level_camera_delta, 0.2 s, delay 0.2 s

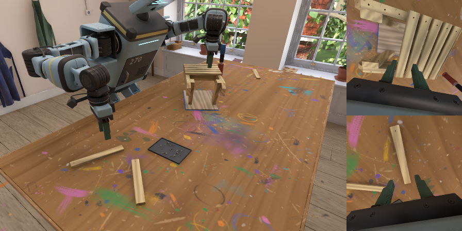R -240 460 665, 1 100 0, -54 1 84, 52. L 193 340 1132, 0 98 18, -1 -17 98, 38. Base. Camera 563, 1 50 86, 100 -2 0

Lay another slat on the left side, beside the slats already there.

R498508499 L500499500500500500500
